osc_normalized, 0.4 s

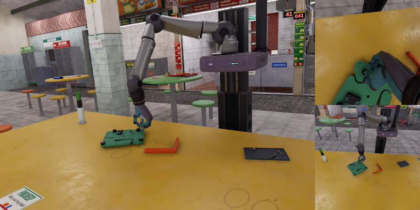R 382 -339 34, 21 -45 -87, -53 69 -49, 0, tips 17 35 106, 19 56 108, 7 44 71, -10 40 64, -22 39 58. Base. Camera 1306 466 421, -79 -58 -22, -57 81 -8

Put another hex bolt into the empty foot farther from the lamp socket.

[-0.006, 0.008, -0.007, 0.000, 0.000, 0.000, 1.00, 0.000, 0.000, 0.000, 0.000, 0.000, 0.000, 0.000, 0.000, 0.000, 0.000, 0.000, 0.000, 0.000, 0.000, 0.000, 0.000, 0.000, 0.000]
